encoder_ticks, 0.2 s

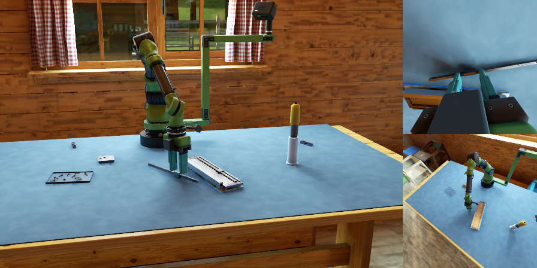R joints 22 37 31 104 -37 51 66, 427 19 33, 2 3 -100, -85 -52 -4, 43. Camera 1844 -194 570, -94 20 -28, 20 98 0
2302,2469,2399,3235,1625,2631,2793,43

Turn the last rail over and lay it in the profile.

2376,2520,2447,3180,1682,2705,2662,43
